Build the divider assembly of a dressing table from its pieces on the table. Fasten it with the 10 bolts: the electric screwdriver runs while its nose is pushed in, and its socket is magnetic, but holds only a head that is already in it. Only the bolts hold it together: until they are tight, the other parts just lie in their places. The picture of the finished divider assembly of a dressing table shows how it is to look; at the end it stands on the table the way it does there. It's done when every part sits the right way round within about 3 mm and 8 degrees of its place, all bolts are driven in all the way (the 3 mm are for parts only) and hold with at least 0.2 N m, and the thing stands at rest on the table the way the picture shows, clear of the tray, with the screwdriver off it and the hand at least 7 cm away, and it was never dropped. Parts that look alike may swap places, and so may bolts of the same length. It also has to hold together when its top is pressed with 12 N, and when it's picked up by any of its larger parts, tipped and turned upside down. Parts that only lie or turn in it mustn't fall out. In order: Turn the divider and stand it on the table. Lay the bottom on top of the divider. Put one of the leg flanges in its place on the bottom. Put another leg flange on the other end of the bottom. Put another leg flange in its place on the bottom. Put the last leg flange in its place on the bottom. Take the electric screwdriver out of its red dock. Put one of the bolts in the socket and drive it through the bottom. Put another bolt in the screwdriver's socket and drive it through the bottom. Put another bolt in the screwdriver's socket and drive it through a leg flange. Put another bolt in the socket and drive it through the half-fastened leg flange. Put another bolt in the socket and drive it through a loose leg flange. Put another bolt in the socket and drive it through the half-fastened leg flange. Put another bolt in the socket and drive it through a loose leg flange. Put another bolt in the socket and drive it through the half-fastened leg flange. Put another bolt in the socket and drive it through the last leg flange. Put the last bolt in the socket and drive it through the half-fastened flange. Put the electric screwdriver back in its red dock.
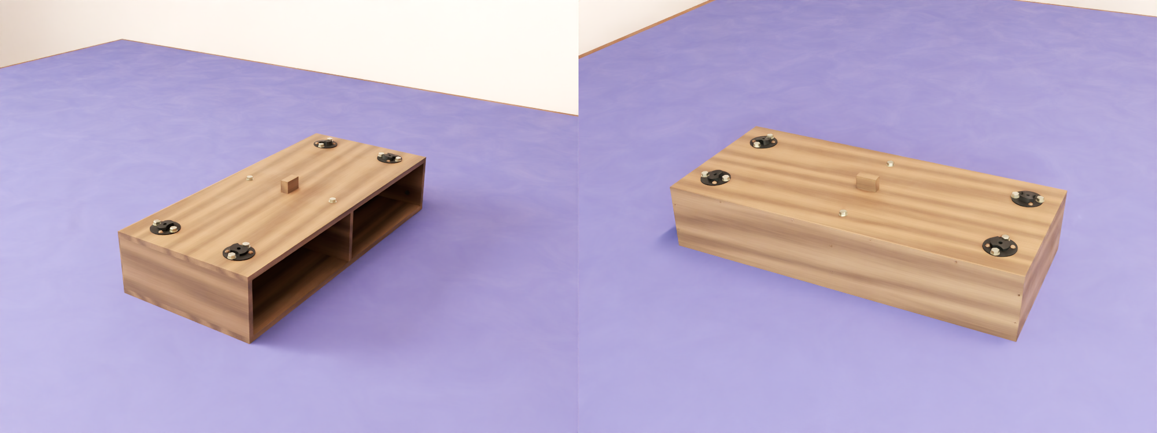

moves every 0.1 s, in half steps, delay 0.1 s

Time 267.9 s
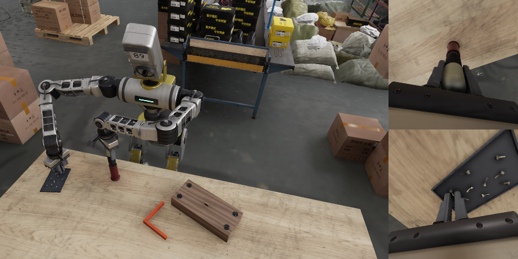C540 R348769464494600503457501409008e331684525 L419730460500600499431501572036e487668440

hold
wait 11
R501500502
R503482501 L500492500
R511462496501498496500 L500480500
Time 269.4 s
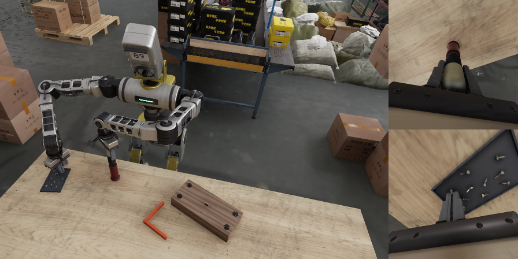C540 R348769464494600503458501409002e331684525 L419730460500600499431501572036e487669440

R540456482503494484500 L500462500
R569462468503490472500 L499448498
R589472457505486465500 L499436498
R597476455504484461500 L501426497
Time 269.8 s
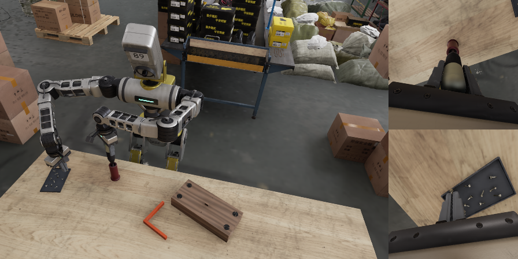C540 R359761460509599505463508407002e331683523 L419721460500600500431500572036e488665440

R601478455501484460500e511508446 L502420499
R600480458499486458500 L500422500
R599478454499486458500 L500434500
R600478452499486458500 L504448494
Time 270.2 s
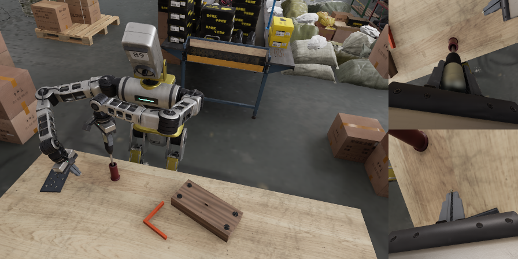C540 R380756450537592509479518404002e334685511 L419705460500600500431500572036e488657442

R600476452497486459500 L520454477500504500500
R599474454495488460500 L537456458500506500500
R597474455495488460500 L549464445500506500500
R595474455494488458500e535530448 L557470437500506500500
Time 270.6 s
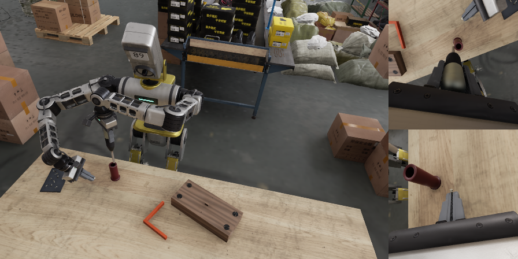C540 R402750440563577512495520402002e339691499 L424695454500600500433500574036e493653441

R595474455492490458500 L560472433500508500500
R595474455490492459500 L559472431500508500500e563480498
R595472455490492459500 L558472434500506500500
R595472455490494459500 L558470434500506500500e554482503
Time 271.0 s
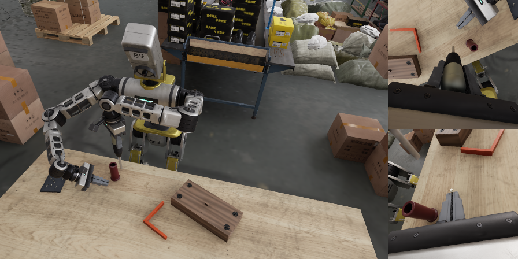C540 R423744430583555515508514401002e348699488 L437690439499600500437500578036e506651439

R594472454490494459500 L560472433500508500500e551476508
R591472457490496459500 L559474436500508500500
R584472467491498467500 L552482442500506500500
R573472480492500477500 L541492452500504500500
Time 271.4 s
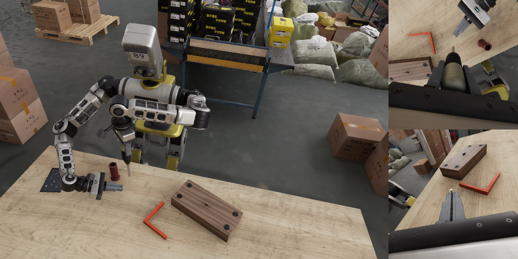C540 R443738420595528516515504401002e362708479 L450684425499600501441499581036e517647440

R556478492496500489500 L525508473
R536484501 L509518489
R516490503499500498500 L501514497
hold
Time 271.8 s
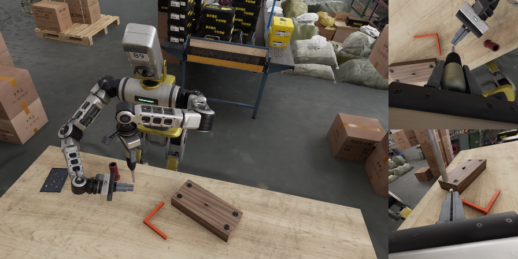C540 R454734419597521515516500401002e369711475 L455687420499600501443499582036e521649440

R500500500
hold
hold
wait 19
L498500501500508500500
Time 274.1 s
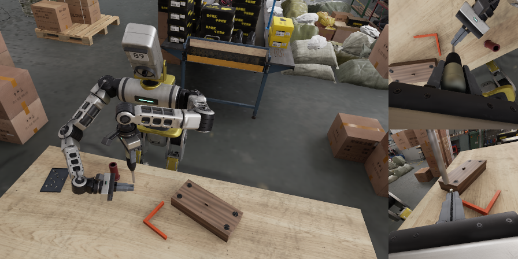C540 R454734419597521515515500401002e370711475 L455687420499600501442499582036e521650440

L497502499500518500500
L497502499498524501500
L499502498498526501500
L499504498500528500500
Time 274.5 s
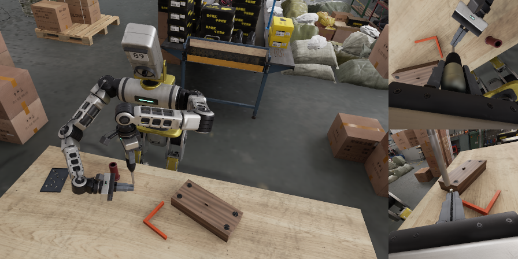C540 R454734419597521515515500401002e370711475 L454688419499600500454500589036e521650439

L497504499500528500500
L497504499500524500500
L497506499500516500500
L499508496500508500500
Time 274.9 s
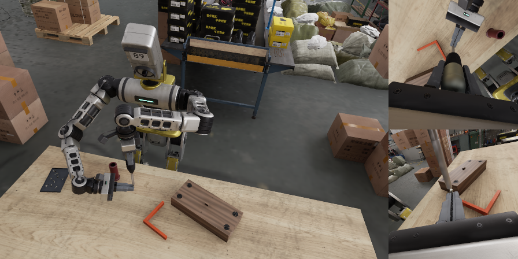C540 R454734419597521515515500401002e370711475 L454689419499600500472500596036e521652439

L501504496
L504500499
R500498500 L505498503
L504498505
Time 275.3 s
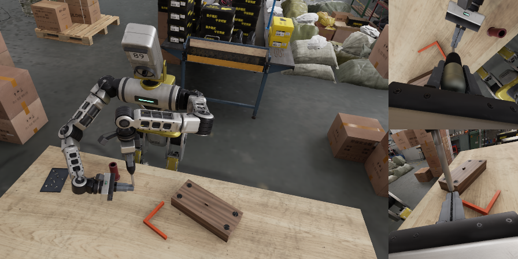C540 R454734419597521515515500401002e370711475 L454690418499600500474500597036e521653439

L500498506
L497498505
L495498504
L496498499
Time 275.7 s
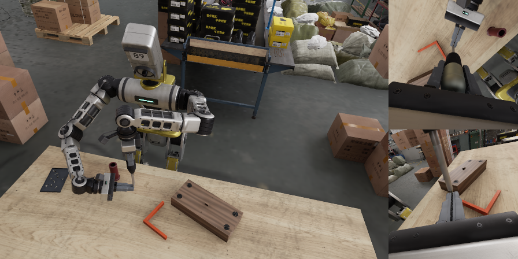C540 R454734419597521515516500401002e370711475 L454690419499600500474500597036e521652439

L497500497
L501500496
hold
L504498499
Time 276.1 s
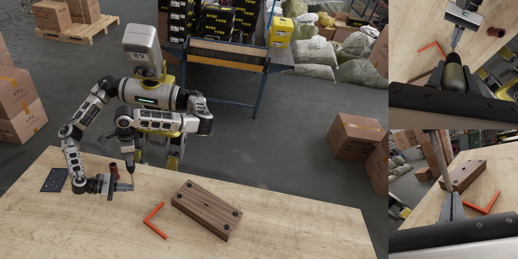C540 R454734419597521515515500401002e370711475 L453690419499600500474499597036e521653438

hold
L503500501499492498500
L499500503500476500500
L499500503500466500500
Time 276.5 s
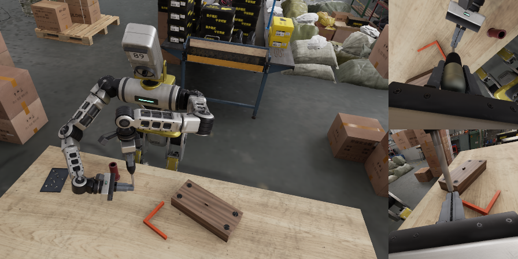C540 R454734419597521515516500401002e370711475 L454690419499600500469500595036e521653439

L500500500500464500500e501488504
L500500500500464500500
L500498500500466500500
L501500502500480500500
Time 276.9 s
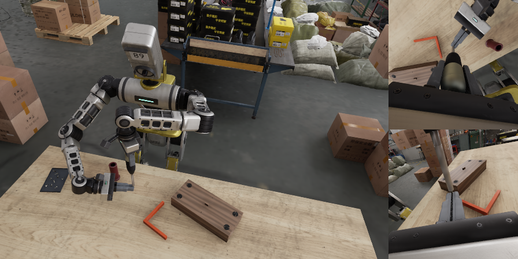C540 R454734419597521515515500401002e370711475 L454690419499600500445500583036e521651439

L501500502500498500500
L500500500500508500500
hold
hold
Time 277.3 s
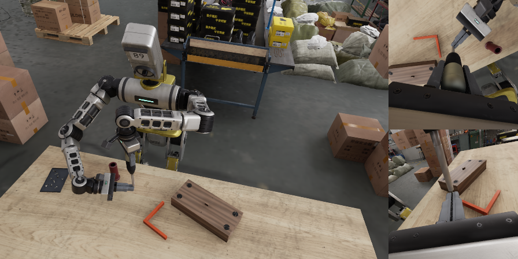C540 R454734419597521515515500401002e370711475 L454690419499600500443500582036e522651439

hold
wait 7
L501500502500494500500
L501500502500480500500
L500500500502468499500
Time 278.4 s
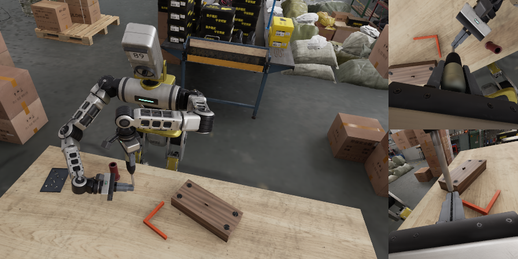C540 R454734419597521515516500401002e370711475 L454690419499600500442500581036e521651439

L498500501502462499500
L498500501500464500500
L499500503500466500500
L501500502500474500500
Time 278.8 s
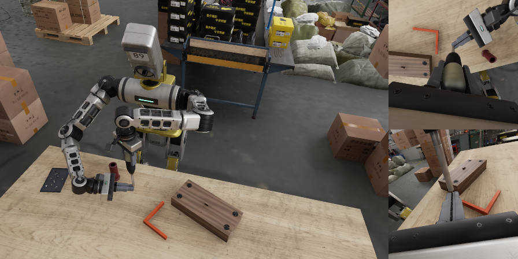C540 R454734419597521515516500401002e370711475 L454691419500600500423500564036e521650440

L500500500500492500500
L500500500503506501500
hold
hold
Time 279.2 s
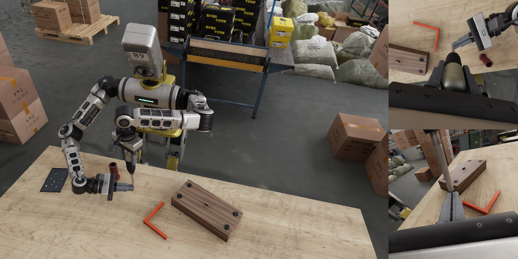C540 R454734419597521515515500401002e370711475 L454690419500600500418500557036e521649440

L501500502500502500500
hold
hold
hold
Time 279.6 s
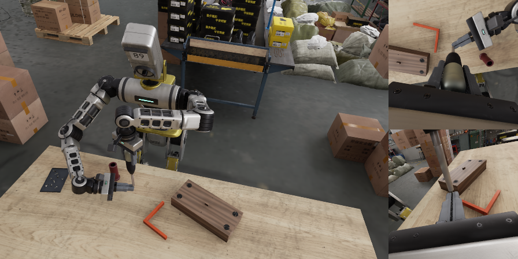C540 R454734419597521515515500401002e370711475 L454691419500600499418500558036e521649440

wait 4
L498500501500498500500
L498500501500486500500
L500500500500472500500
L500500500501466502500
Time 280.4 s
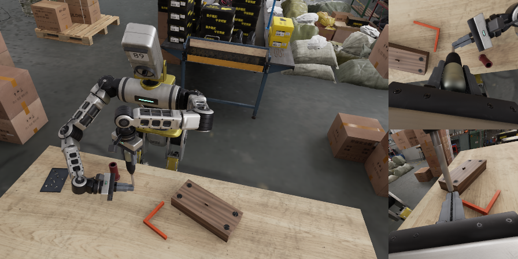C540 R454734419597521515516500401002e370711475 L454691419500600499414500552036e521649440

L501498502500464500500
L501498502500464500500
L500498500500468500500
hold
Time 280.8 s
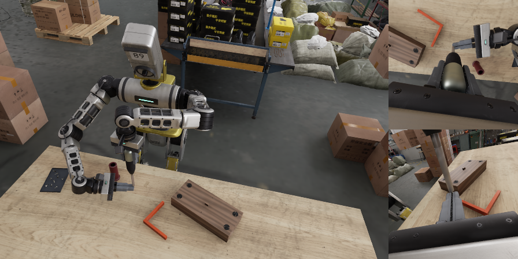C540 R454733419597521515516500401001e370711475 L454691419500600499404500527036e521648440

L500498500500502500500
L501498502500508500500
hold
L500498500
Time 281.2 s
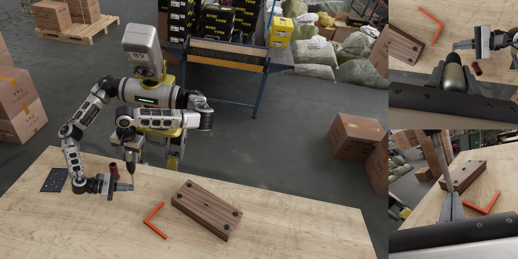C540 R454733419597521515516500401001e370711475 L454691419500600499403500526036e521648440

hold
hold
hold
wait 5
R500500500500500500514
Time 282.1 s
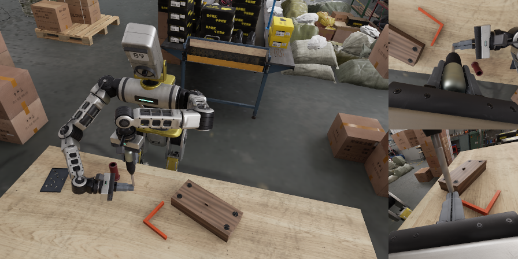C540 R454733419597521515516500401001e370711475 L454691419500600499404500526036e521648440

R500502500500500500508
hold
hold
hold
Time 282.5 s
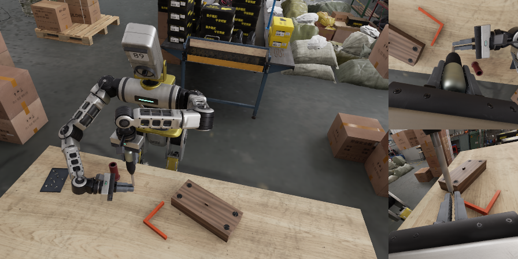C540 R454734419597521515516500401007e370711475 L454691419500600499404500526036e521648440

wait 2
R487502498 L503486501
R467504496501500502500 L506470500
R441510499511502509500 L527472497
R423514505525504517500 L557492493
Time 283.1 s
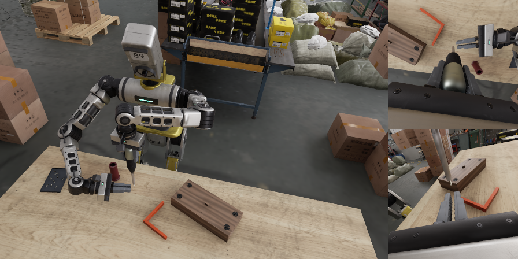C540 R449734418596522515515501401007e369711475 L455687419500600499404500526036e522647441

R413520512539508527500e454462513 L580510488
R409522518548512537500 L590516485
R408522522549516540500 L590520485
R410522526549520540500 L590520485
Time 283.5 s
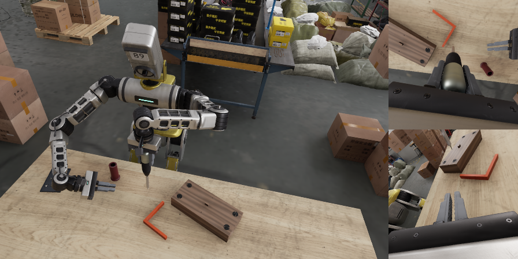C540 R430739421591538517504533406007e360704478 L472690416500600499404500526036e535649443

R410520526548524541500 L590520486e572518526
R410518526548526541500 L590520486
R411518524546528542500 L590518486
R410520522544532542500 L590518486
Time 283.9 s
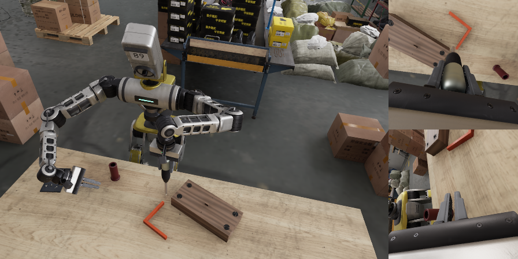C540 R410743427579558519473561425007e350695484 L492695413500600499404500526036e551654448

R411520524540534544500 L590518486
R409520524537536542500 L590518486
R406518523536540543500 L592518484
R407518525533542542500 L592518484e543516538
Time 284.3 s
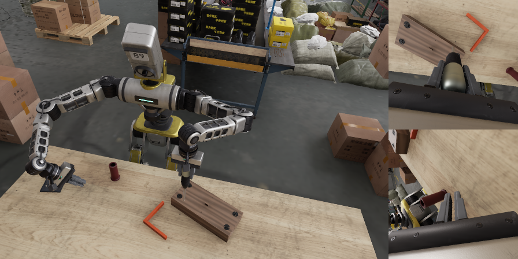C540 R390748432563575520437564457007e345688489 L512699410500600499404500526036e563660455

R409518524529544543500e482468523 L580524488
R409518524527544544500 L564530489
R406518523523546543500 L542534492
R404520522520550542500 L518532498
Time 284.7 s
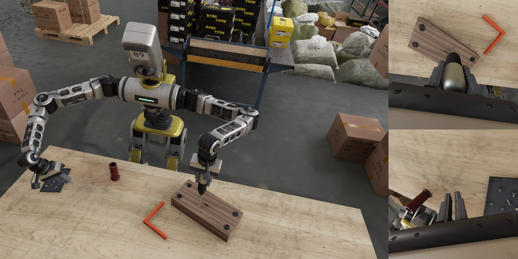C540 R370751437543588520411545495007e341682494 L528706407500600499404500526036e571663463

R406516521516550541500 L503518501
R406516523514550542500 L500506500
R417522522511548539500 L500500500
R428530518505542534500
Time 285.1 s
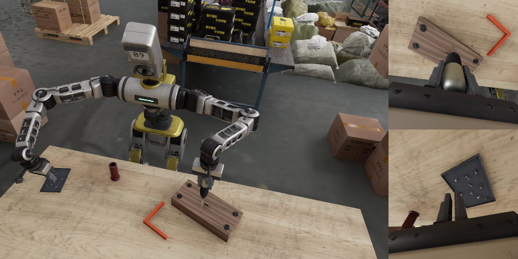C540 R350755441522596519407514535007e338679499 L529709407500600499404500526036e573665464

R449536513503528522500
R475536506501514510500 L500496500
R494526502
R500512500
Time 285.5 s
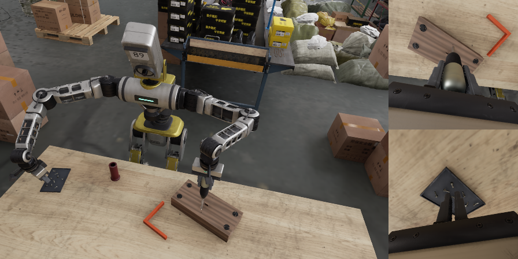C540 R341763444512598518414501551007e337681500 L529710407500600499404500526036e573665464

hold
hold
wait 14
L500500500
L501508497
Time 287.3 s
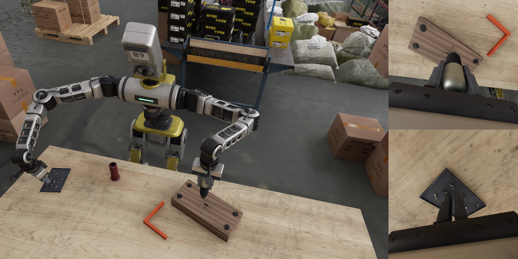C540 R341764444512598518414501551007e337681500 L529709407500600499404500526036e573665464

L503516495
L501514496
L499510498
L500506500
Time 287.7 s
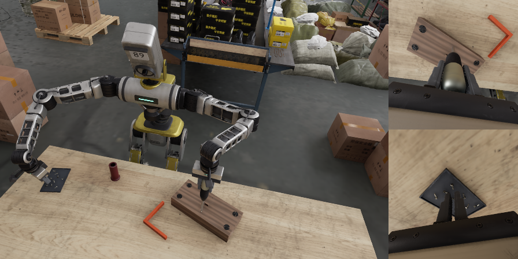C540 R341764443512598518414501551007e337681500 L529713406500600499403500526036e573666463

hold
L501500502
L498502501
hold
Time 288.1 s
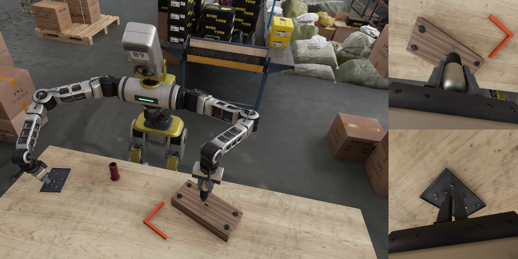C540 R341764443512598518414501551007e337681500 L530714406500600499404500526036e573666464

L500498500
hold
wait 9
L500500500
L500504500
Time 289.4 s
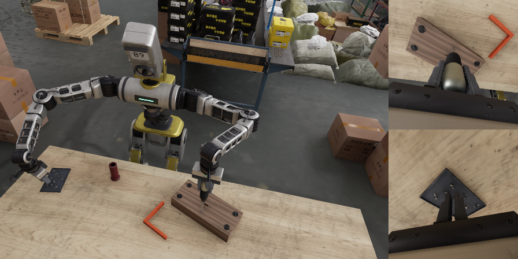C540 R341764443512598518414501551007e337681500 L530714406500600499404500526036e573667464

L500508500
L500508500
L500508500
L500510500
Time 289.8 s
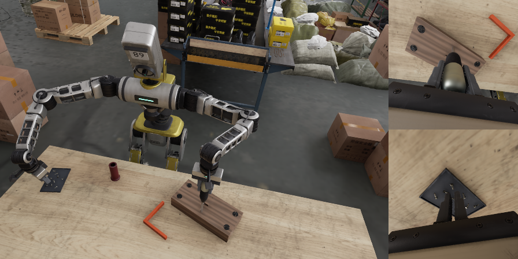C540 R341764444512598518414501551007e337681500 L530715406500600499404500526036e573667464

L500512500
L500512500
hold
L500510500
